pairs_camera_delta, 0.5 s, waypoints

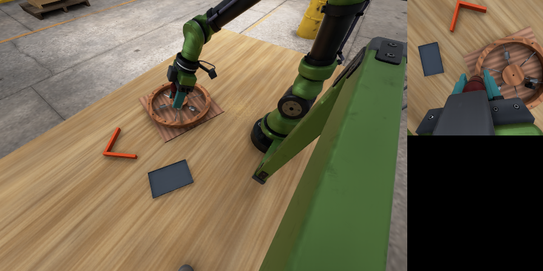R -101 -127 520, -39 61 69, -34 -79 51, 39. Camera 534, 0 -55 -83

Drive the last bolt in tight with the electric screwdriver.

position x=+1 y=+4 z=+6 rotation rx=+0.0 ry=-0.2 rz=+0.1 grip=-10
